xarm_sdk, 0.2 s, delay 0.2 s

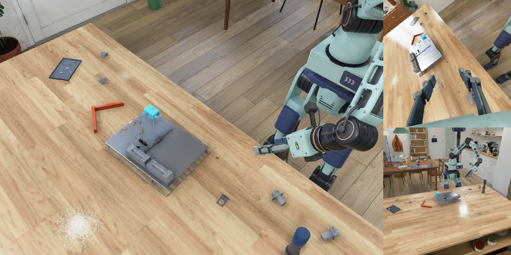R 496 36 995, 0 -65 -76, -96 22 -19, 71. Base. Camera 1072 309 1765, -45 -47 -75, -72 69 0
arm.set_servo_cartesian([496.2, 36.0, 994.6, -165.7, -38.6, -111.9])
arm.set_gripper_position(436)
base.move(0.0, 0.0, 0.0)

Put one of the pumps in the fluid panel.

arm.set_servo_cartesian([505.4, 120.2, 956.0, -167.9, -43.6, -90.5])
arm.set_gripper_position(374)
